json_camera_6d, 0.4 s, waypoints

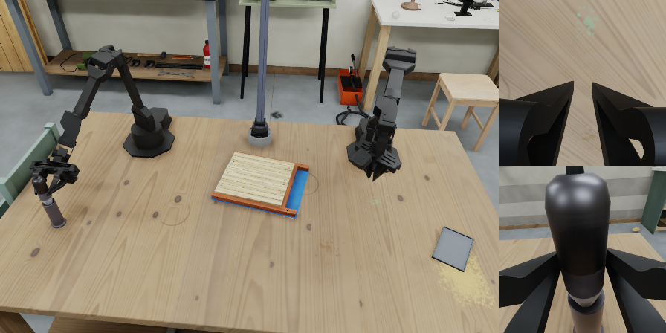R -650 82 1197, -10 82 -56, -99 -7 7, 36. L 399 35 1244, 0 76 65, 62 51 -60, 17. Camera 1005, 0 -75 -66
{"right": {"position": [-0.650, 0.082, 1.197], "rotation": [-0.020, -0.564, -0.825, -0.995, -0.073, 0.074], "gripper": 0.036}, "left": {"position": [0.399, 0.035, 1.244], "rotation": [0.787, -0.400, 0.470, 0.617, 0.513, -0.597], "gripper": 0.017}}

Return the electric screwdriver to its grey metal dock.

{"right": {"position": [-0.651, 0.084, 1.199], "rotation": [-0.015, -0.568, -0.823, -0.994, -0.081, 0.073], "gripper": 0.032}, "left": {"position": [0.399, 0.036, 1.245], "rotation": [0.788, -0.401, 0.467, 0.616, 0.514, -0.597], "gripper": 0.016}}
